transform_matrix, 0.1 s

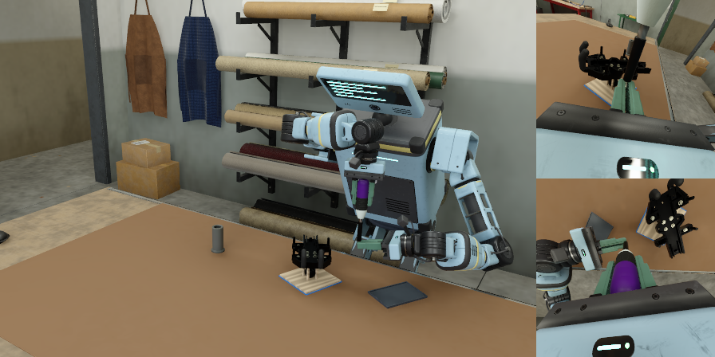R 489 92 278, 3 1 -100, 26 -97 0, 34. L 489 102 139, 17 -97 -19, -99 -17 0, 4. Base. Camera 1863 639 822, -80 -51 -31, -54 84 2
right matrix: 0.966 0.257 0.028 0.489 0.257 -0.966 0.007 0.092 0.029 0.000 -1.000 0.278; gripper: 0.034
left matrix: 0.033 -0.986 0.166 0.489 -0.183 -0.169 -0.968 0.102 0.983 0.002 -0.186 0.139; gripper: 0.004
base: 0.000 0.000 0.000

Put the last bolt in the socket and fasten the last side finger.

right matrix: 0.966 0.259 0.024 0.488 0.259 -0.966 0.009 0.093 0.025 -0.002 -1.000 0.280; gripper: 0.000
left matrix: 0.032 -0.986 0.166 0.489 -0.178 -0.169 -0.969 0.102 0.983 0.002 -0.181 0.140; gripper: 0.018
